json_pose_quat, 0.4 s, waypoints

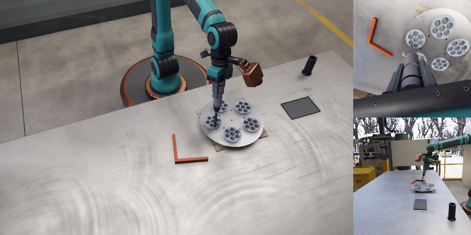R 582 234 202, 28 3 -96, -78 59 -21, 32. Base. Camera 1384 87 1046, -63 -1 -78, -2 100 0
{"arm": {"position": [0.582, 0.234, 0.202], "rotation": [0.130, -0.448, 0.883, -0.051], "gripper": 0.032}, "base": [0.000, 0.000, 0.000]}

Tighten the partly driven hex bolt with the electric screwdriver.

{"arm": {"position": [0.558, 0.236, 0.197], "rotation": [0.188, -0.444, 0.872, -0.090], "gripper": 0.001}}
